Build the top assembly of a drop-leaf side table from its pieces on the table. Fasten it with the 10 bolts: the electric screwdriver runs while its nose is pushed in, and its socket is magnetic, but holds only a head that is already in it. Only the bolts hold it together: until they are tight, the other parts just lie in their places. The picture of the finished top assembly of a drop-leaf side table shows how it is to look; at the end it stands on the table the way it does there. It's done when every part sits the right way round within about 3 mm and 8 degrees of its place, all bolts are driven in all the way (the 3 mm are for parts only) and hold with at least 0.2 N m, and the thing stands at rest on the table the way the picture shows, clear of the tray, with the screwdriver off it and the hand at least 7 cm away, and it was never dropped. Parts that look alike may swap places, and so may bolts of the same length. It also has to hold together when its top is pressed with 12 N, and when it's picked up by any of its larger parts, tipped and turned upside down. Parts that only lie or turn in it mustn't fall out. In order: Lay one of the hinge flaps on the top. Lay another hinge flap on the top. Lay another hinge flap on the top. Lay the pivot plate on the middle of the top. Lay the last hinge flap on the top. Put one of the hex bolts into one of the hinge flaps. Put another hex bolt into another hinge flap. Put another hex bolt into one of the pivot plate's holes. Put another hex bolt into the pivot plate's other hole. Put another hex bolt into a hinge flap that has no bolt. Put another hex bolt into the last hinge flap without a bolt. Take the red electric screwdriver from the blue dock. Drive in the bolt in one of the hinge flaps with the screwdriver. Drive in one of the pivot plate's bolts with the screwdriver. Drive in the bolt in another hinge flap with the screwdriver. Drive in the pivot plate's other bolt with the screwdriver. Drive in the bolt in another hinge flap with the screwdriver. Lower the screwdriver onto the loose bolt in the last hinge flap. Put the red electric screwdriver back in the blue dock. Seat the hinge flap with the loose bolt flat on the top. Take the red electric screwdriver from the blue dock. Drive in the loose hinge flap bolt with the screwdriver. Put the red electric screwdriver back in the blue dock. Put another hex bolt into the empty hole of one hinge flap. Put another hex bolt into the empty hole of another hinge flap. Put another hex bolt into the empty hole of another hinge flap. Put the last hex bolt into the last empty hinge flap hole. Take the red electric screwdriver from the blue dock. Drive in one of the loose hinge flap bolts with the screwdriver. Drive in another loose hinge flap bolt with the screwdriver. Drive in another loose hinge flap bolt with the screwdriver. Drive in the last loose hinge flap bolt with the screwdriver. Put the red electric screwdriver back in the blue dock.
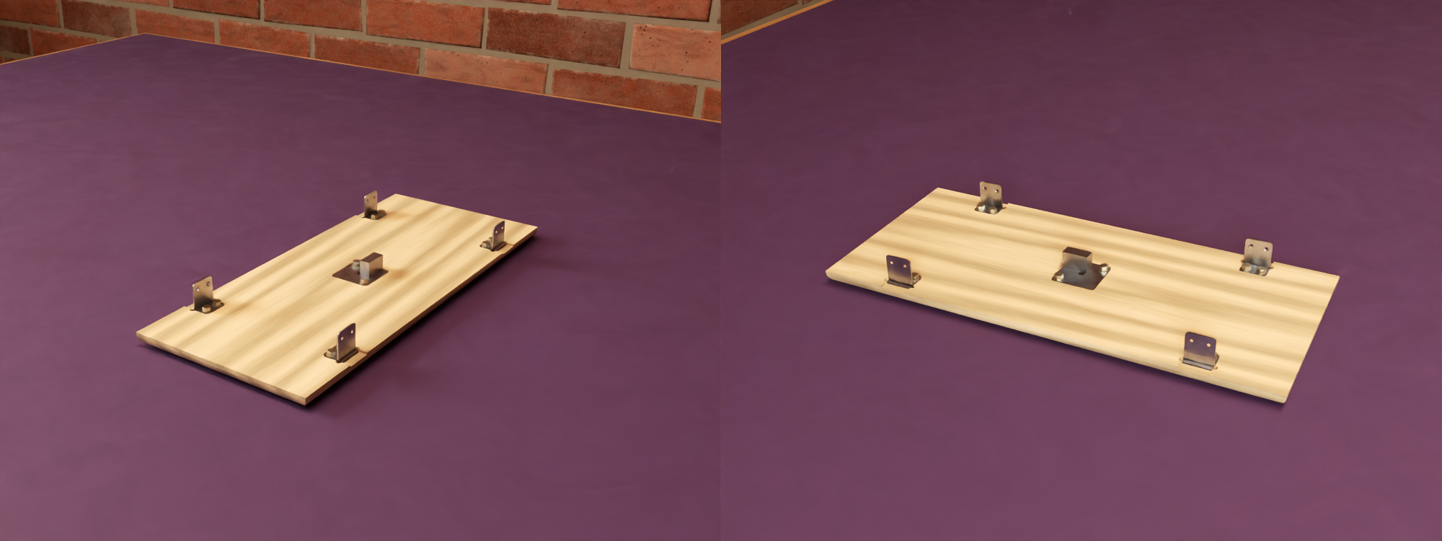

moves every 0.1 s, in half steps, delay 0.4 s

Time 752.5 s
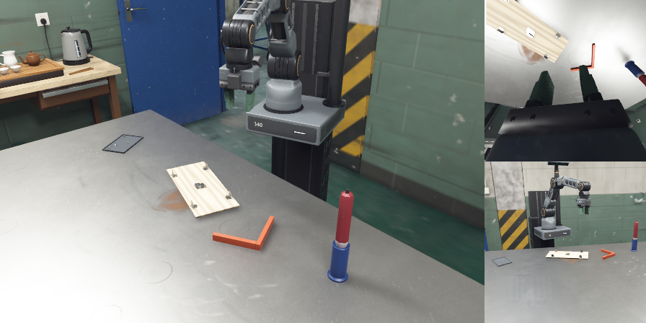C526 R507596531500600500596500473046e532535613

R485500500499502498500 B465497570
R482500501500504498500 B468497565
R475500499500504500500 B471498558
R469502497500506500500 B474498550
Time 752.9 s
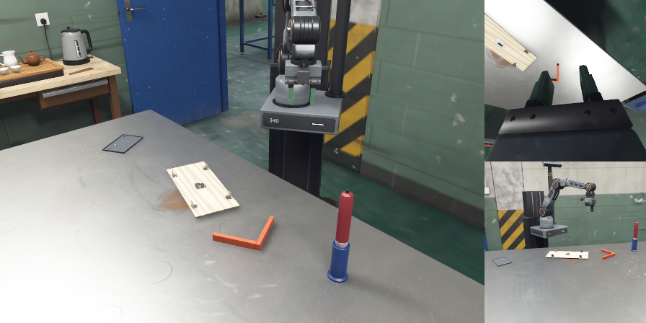C526 R544596540500600500600500494046e547535624

R465500496500506500500 B478498543
R466500494500506500500 B483499536
R466500493500506500500 B487499527
R462502492500508500500 B491499519
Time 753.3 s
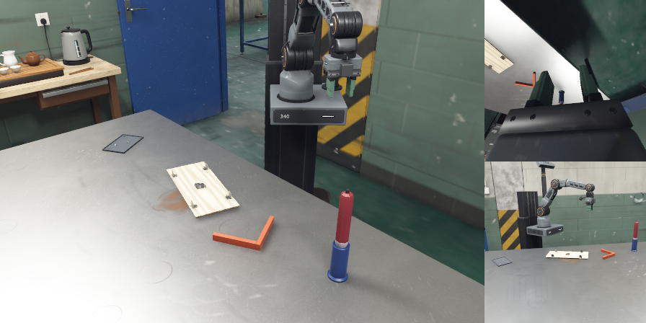C526 R573596556500600500599500514046e561535641

R462500494500508500500 B495499511
R462500491500508500500 B501499503
R466502493500506500500 B509499500
R474502495500504500500 B518499499
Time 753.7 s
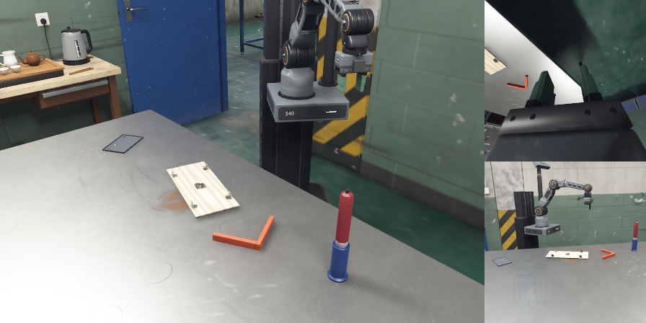C526 R579596565501600500598499519046e563535648

R486502496 B526499500
B534499500
R500500498 B543500500
B550500498
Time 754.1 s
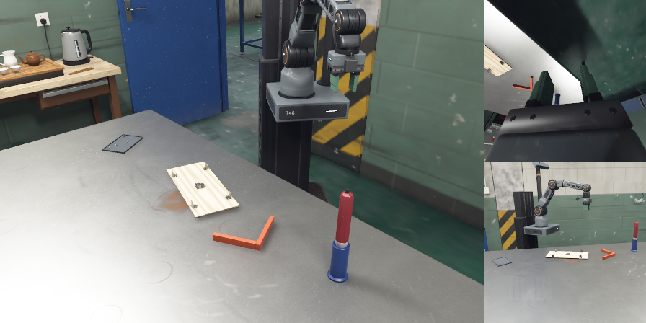C526 R573596563501600500599499514046e561535646

R496502498502502500500 B556500495
R492500498 B560500492
R490500498500502500500 B565500492
R494502498 B568500491
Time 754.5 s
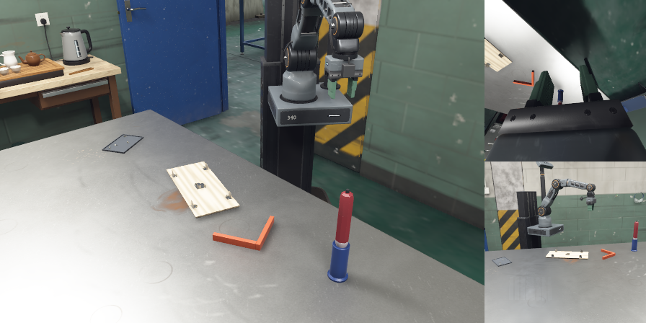C526 R570596546501600500599499512046e561535626

R496500500500502500500 B571500490
R496500498 B571500489
R496500498 B571500489
B569499489
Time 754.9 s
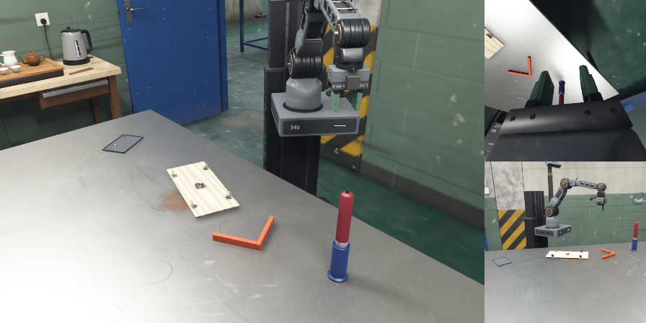C526 R567596522501600500600499508046e560535606

R498500500 B566499489
B562500490
R502498502 B558500492
B553500491
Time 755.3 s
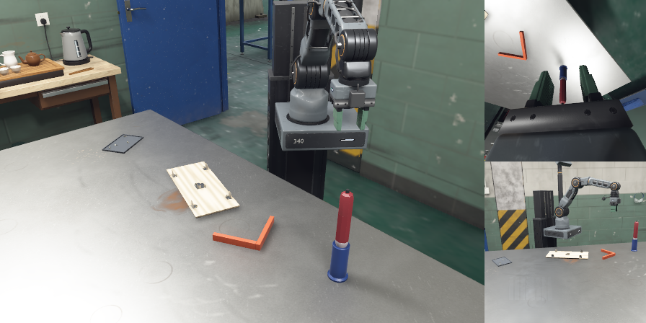C526 R563596491501600500600499504046e560535575

B546500491
R502498502 B539500493
R504500502 B531500494
R504500502 B522500496
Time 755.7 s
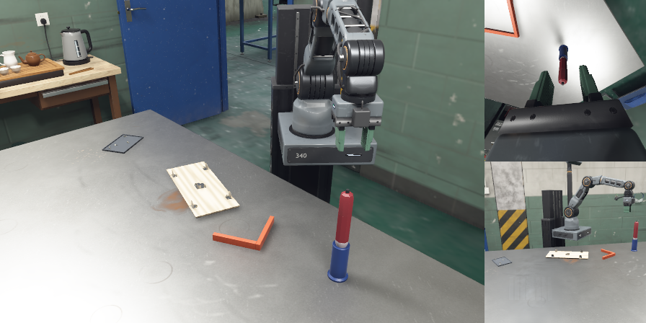C526 R558596461501600500600499501046e558535542

R506498501498498500500 B513500498
R508498501
R506500501500498500500
hold
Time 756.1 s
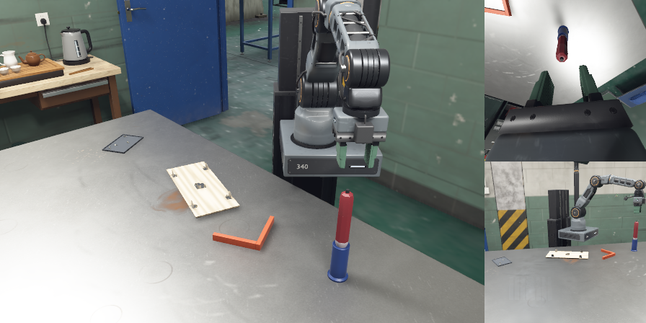C526 R556596446501600500600499499046e557535530

hold
hold
hold
hold
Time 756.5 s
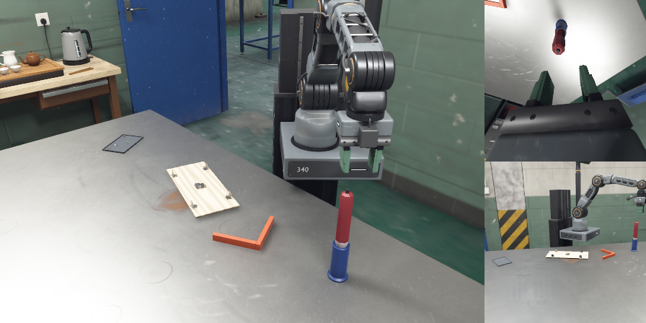C526 R557596443501600500600499500046e557535527

R502500500
hold
hold
hold
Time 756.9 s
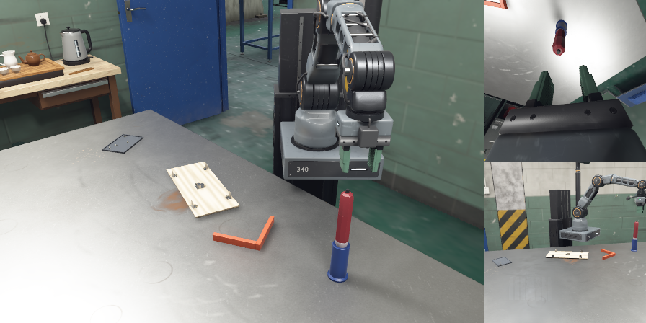C526 R557596443501600500600499500046e557535527

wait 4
E493500
E472500
E439500
E407500
E384500
